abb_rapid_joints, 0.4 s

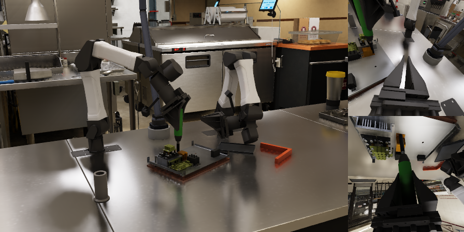R joints 45 -6 112 36 90 0, 317 -46 899, 44 43 -79, -71 71 -1, 30. L joints 6 21 134 77 14 38, 219 110 887, -30 -94 -15, -95 30 1, 9. Camera 1538 -589 1307, -89 38 -26, 40 92 -2
T_ROB_R: MoveAbsJ [44.8,-5.9,111.7,36.0,90.3,-0.4], vmax, fine, tool0;
T_ROB_R: g_MoveTo 30.4;
T_ROB_L: MoveAbsJ [6.3,20.7,134.5,76.7,14.1,37.6], vmax, fine, tool0;
T_ROB_L: g_MoveTo 8.8;

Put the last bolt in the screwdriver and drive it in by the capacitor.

T_ROB_R: MoveAbsJ [44.8,-6.6,111.9,36.0,90.3,-0.4], vmax, fine, tool0;
T_ROB_R: g_MoveTo 20.3;
T_ROB_L: MoveAbsJ [6.1,22.0,131.7,78.0,17.0,31.6], vmax, fine, tool0;
